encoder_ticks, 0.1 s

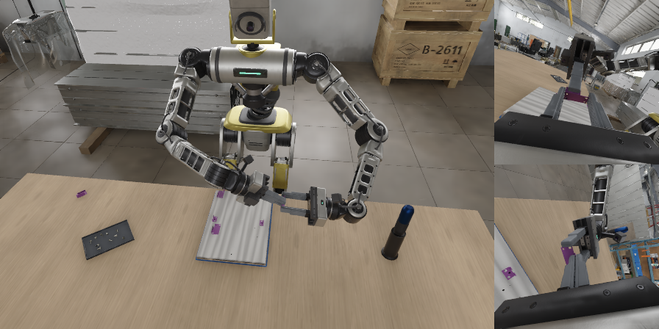R joints 57 7 -61 69 -81 59 -137, 476 145 906, -11 85 -51, 13 52 84, 0. L joints 38 46 -57 68 -15 73 -103, 466 158 894, 6 -99 12, -98 -4 17, 42. Torso joints 390. Base. Camera 1140 176 1590, -76 -15 -63, -17 99 -3
2696,2132,1352,2832,1123,2717,486,0,2477,2571,1398,2822,1874,2884,873,42,390,0,0,2048

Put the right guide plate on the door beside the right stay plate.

2694,2133,1353,2832,1124,2716,482,0,2475,2569,1400,2819,1879,2888,872,57,390,0,0,2048
